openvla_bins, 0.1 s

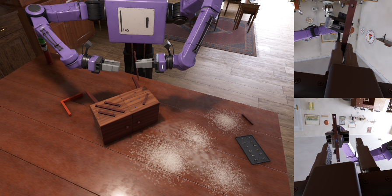R -143 -149 870, 98 14 11, -3 -47 88, 50. L -38 -155 840, -99 6 8, -4 58 -82, 9. Base. Camera 785, 3 -72 -69

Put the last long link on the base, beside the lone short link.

132 129 129 138 132 124 136 125 128 130 134 124 131 0 128 128 128
